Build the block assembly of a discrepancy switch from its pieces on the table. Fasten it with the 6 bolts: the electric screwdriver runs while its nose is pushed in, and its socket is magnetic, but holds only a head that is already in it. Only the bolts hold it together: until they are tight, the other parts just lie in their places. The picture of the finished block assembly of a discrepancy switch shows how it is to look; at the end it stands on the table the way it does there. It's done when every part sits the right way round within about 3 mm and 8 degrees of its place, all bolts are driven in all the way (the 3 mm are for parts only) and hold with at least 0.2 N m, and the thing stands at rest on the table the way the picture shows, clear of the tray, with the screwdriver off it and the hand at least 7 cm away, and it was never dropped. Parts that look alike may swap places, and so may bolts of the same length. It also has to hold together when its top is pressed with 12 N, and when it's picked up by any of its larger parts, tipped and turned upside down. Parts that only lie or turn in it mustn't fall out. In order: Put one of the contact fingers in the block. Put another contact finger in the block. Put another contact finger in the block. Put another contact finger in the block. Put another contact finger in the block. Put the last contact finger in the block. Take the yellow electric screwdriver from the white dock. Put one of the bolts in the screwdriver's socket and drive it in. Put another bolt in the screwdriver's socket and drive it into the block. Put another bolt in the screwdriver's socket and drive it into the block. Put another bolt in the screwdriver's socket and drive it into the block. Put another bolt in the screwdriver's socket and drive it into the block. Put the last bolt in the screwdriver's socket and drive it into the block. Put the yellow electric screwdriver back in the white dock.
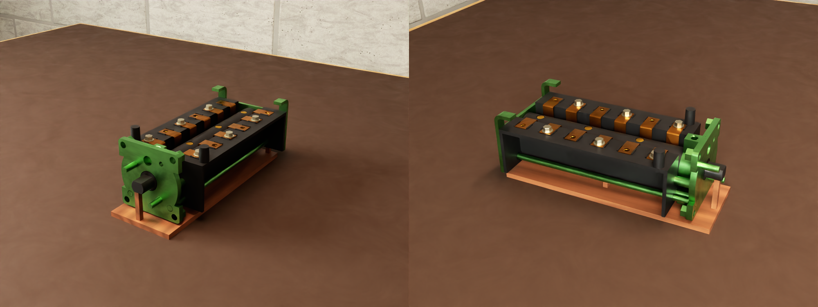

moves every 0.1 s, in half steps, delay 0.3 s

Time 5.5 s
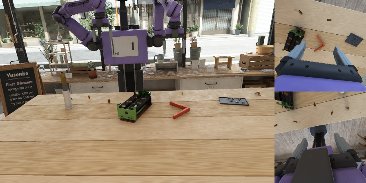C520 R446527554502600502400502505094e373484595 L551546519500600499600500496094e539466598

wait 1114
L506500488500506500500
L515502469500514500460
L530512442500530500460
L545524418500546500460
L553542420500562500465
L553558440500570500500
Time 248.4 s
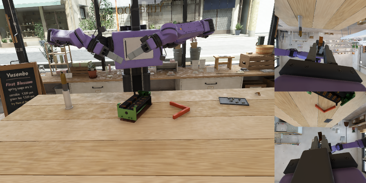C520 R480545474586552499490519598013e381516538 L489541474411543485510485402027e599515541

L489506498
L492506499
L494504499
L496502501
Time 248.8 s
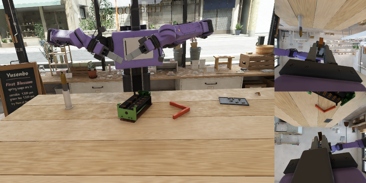C520 R480545474586552499490519598013e381516538 L487542474411543486509487401027e597516539

hold
hold
hold
L500498500500500500497
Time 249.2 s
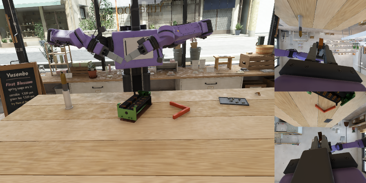C520 R480545474586552499490519598013e381516538 L485543474411543486509487401027e596516539

hold
L500498500500500500497
L500500500
L500500500500500500497
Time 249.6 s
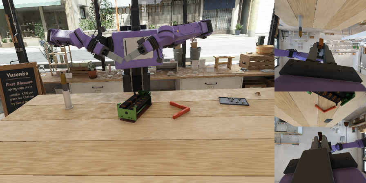C520 R480545474586552499490519598013e381516538 L485543474411543486509487401024e596516539

hold
L500500500500500500497
hold
L500500500500500500497
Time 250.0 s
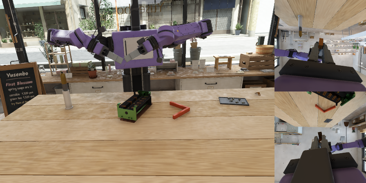C520 R480545474586552499490519598013e381516538 L485543474411543486509487401018e596516539

hold
hold
hold
hold
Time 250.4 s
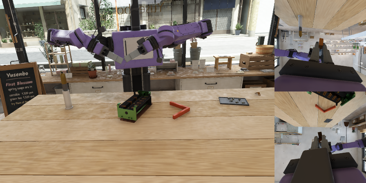C520 R480545474586552498490519598013e381516538 L485543474411543486509487401014e596516539

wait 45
R500500500500500500513
hold
hold
hold
L507500503
L522502504500502497500
L535516507501508487500
L526552509501522470500
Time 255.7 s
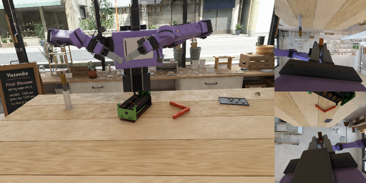C520 R480545474586552498490519598026e381516538 L485543474411543486509487401014e596516539

L507592510501534453500
L485620511501542443500
L477630509501542443500
L474632509503540449500
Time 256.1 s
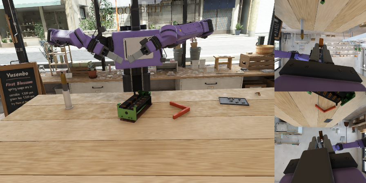C520 R480545474586552498490519598026e381516538 L490546475413549490503486401014e596515539

R501498502 L479626508503536456500
L482612506503528466500
L486594505502520476500e432542480
L491574501501512484500
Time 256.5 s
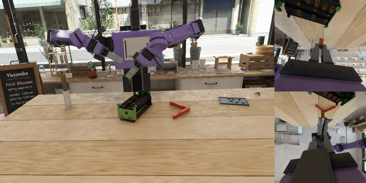C520 R480546474586552498490519598026e381516538 L486568476434575511474491404014e580516532

L496556501501508492500
L499538498
L500526500
L500514500
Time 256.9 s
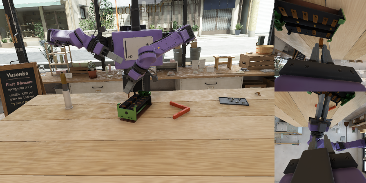C520 R480545474586552499490519598026e381516538 L483586477451584521459499409014e566523527

hold
hold
hold
hold
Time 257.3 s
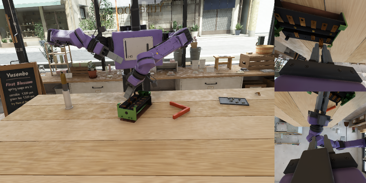C520 R480545474586552499490519598026e381516538 L483592477452585522458500409014e564526527

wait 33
L498504501
L497508502
L497512502
L497512502
L497514502501500502500
